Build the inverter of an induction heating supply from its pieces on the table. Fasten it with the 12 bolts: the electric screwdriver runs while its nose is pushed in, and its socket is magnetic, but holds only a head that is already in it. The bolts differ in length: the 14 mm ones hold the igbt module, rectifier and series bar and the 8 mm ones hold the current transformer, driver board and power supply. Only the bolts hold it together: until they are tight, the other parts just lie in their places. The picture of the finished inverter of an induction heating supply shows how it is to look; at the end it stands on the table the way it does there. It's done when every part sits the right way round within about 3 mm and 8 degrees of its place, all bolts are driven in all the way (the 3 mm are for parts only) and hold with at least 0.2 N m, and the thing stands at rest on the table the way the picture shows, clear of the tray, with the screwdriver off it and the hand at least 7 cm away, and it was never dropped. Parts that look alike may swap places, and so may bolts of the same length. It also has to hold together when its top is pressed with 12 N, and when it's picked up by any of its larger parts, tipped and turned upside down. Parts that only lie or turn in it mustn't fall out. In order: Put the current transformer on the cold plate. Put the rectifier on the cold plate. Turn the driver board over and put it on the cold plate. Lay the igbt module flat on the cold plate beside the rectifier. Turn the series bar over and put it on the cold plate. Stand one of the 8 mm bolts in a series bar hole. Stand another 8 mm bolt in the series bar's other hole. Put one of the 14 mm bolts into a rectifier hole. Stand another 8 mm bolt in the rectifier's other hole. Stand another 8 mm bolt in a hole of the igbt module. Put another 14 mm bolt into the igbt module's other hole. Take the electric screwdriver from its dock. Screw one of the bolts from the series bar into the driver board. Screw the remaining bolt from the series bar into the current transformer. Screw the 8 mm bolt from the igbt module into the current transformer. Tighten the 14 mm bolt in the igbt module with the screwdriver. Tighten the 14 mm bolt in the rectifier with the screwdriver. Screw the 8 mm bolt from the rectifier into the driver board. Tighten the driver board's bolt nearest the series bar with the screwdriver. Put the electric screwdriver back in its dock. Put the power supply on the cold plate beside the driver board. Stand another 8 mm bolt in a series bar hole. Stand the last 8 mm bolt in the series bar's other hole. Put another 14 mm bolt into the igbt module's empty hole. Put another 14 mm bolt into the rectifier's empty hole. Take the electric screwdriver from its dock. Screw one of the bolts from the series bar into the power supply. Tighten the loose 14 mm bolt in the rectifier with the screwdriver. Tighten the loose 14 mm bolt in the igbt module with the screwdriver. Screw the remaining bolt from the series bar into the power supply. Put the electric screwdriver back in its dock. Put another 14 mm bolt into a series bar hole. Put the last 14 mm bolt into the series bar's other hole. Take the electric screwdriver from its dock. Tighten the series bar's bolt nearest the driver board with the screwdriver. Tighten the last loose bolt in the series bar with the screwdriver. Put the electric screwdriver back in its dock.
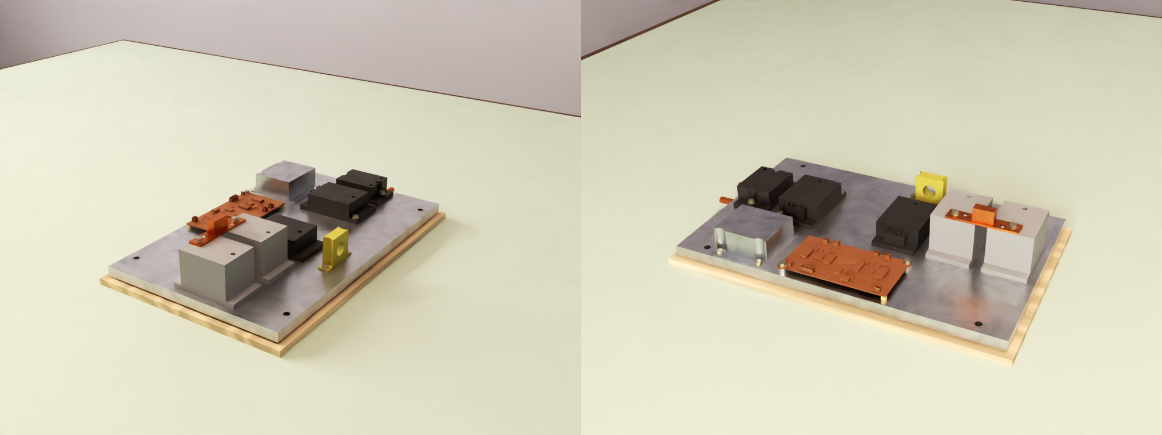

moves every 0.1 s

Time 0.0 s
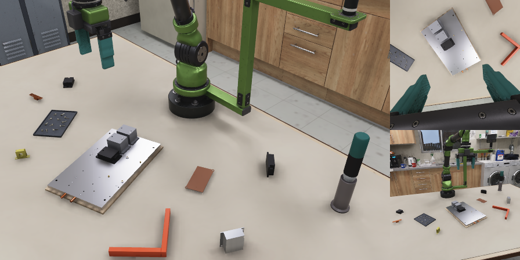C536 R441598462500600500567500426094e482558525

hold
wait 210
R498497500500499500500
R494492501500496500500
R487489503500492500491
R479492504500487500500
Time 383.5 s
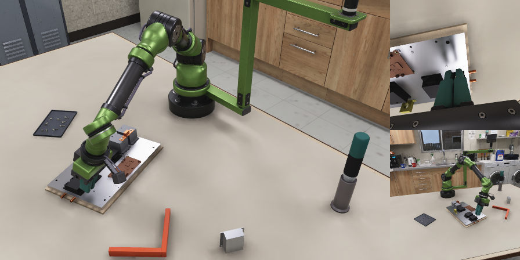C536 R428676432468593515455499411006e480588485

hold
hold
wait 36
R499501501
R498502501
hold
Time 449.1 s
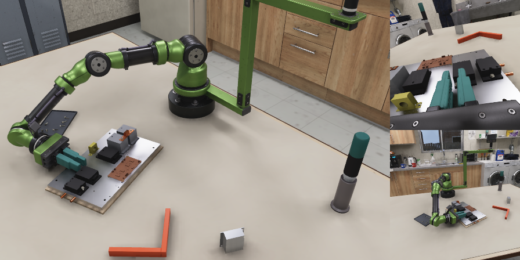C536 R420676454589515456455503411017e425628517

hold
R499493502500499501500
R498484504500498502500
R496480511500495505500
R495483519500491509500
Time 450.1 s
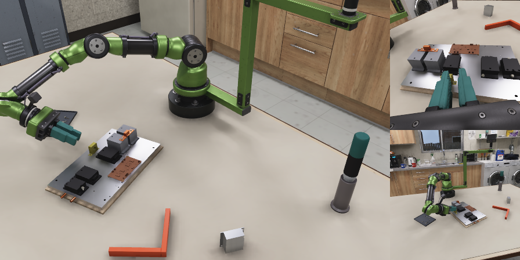C536 R414666474589542482483493402016e424616523

R484500536500487513503
R482502536500487513500
R481504536500487513500
R478505536500487513500
R477505535501487513500
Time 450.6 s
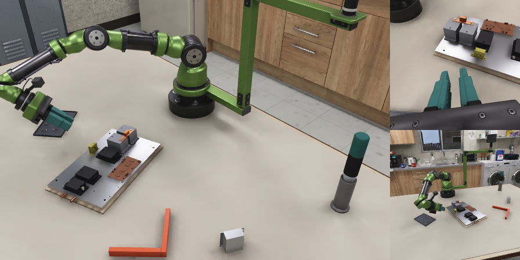C536 R403668493578562502509492401019e424612527

R476506531501487513500
R474507528500487513500
R474510524500487513500
R474512521500487513500
R476517516500488512500
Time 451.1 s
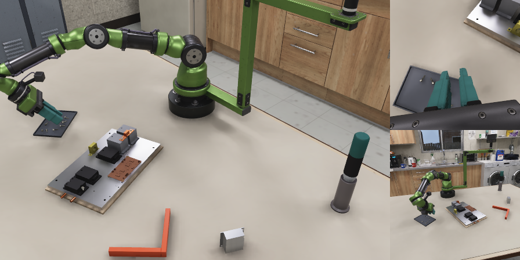C536 R389673507559579519533497406019e424611528

R480522511500491509500
R487520505500495506500
R493515502
R498509500
hold
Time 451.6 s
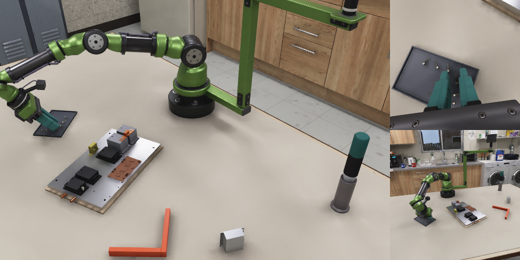C536 R384681509552583522540500408019e423615528

hold
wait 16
R500500500500500500493
hold
hold
hold
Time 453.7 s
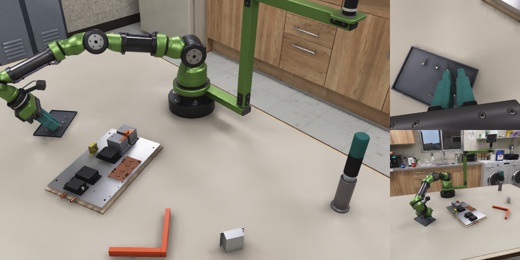C536 R384681509552583522540500408012e423615528

R500501500
R500505500
R500506500
R500504500
hold
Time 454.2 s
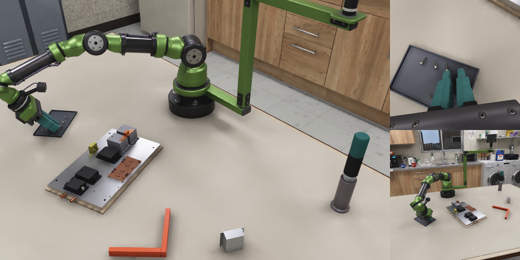C536 R384683509552583522540500408012e423616528

hold
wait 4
R500500500501500500488
hold
R500500500
hold
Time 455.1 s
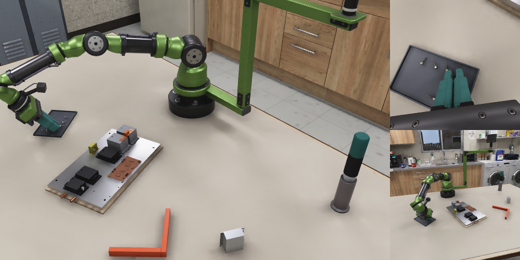C536 R384683509552582523540501408006e423616528

hold
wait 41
R501495500500502500500
R502489500500505500500
R504488500500510500500
R506491500500515500500
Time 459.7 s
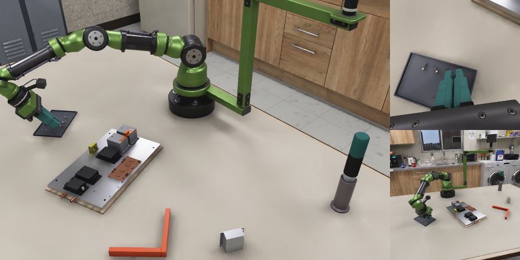C536 R386679509554583517530501404006e423613530

R505494500499518500500
R504496499499518500500
R501497497500519499500e498497517
R498498496500519500500
R496499496500519500500
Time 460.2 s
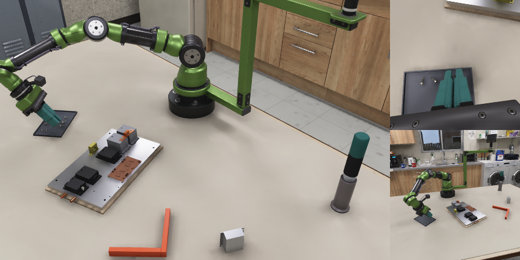C536 R386677508556583497495500400006e423609538

R497499496500518500500
R498499496500519500500
R500499497500519500500
R501500497500519500500
R501500497499519500500
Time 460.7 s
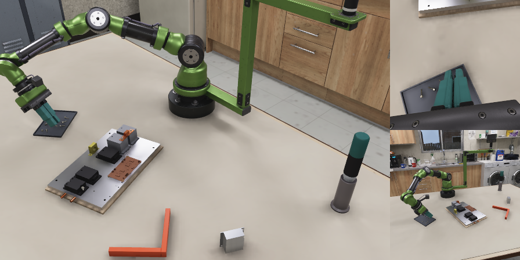C536 R386677506552582478461500408006e424605546

R501501497499519500500
R502501498500518500500
R502502498500518500500
R500503498500518500500
R500504498500517500500e505492514
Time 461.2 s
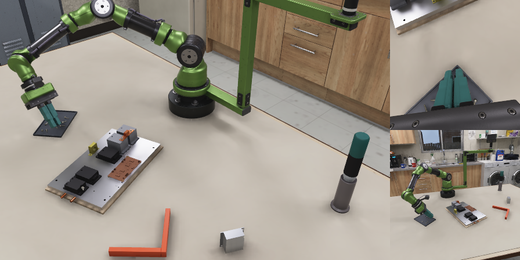C536 R387678504542582462432500426006e427598554

R501506499500514500500
R501508500500508500500
R500509500500503500500
R500507500
hold
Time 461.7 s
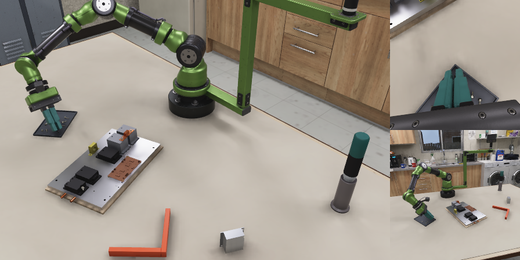C536 R387682504537582457425500434006e428597558

R500500499500500500500
R500500500
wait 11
R500502500
R500503500
R500503500
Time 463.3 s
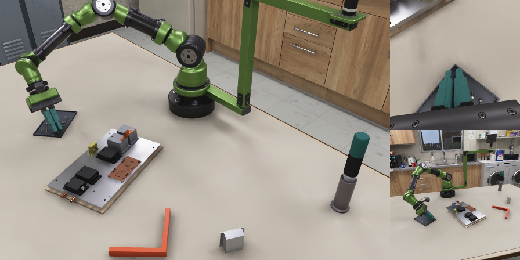C536 R387682504537582457425500434006e427598558

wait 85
R500500500500500500514
R500500500500500500506
hold
hold
hold
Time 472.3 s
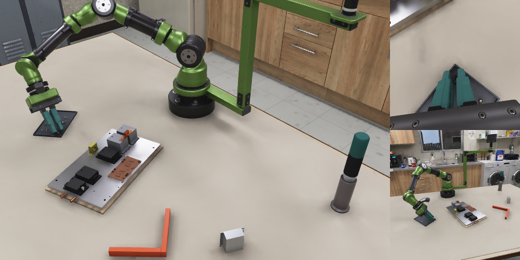C536 R387683504537582457425500434012e427598558

hold
R500498500
R500489500499500499500
R500481500497500497503
R499482500492500493500
R499487501488500490506e493515503
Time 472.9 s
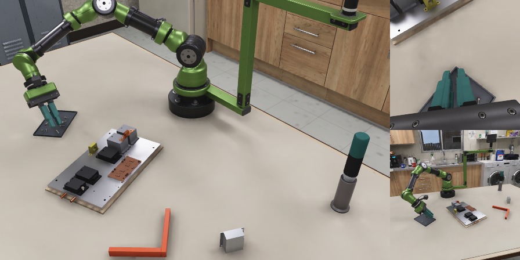C536 R387677504541578453425500434012e427598559

R499493501487499488500
R499496501486499488500
R500499501486500487500
R499502502486500488500
R499507501488499489500
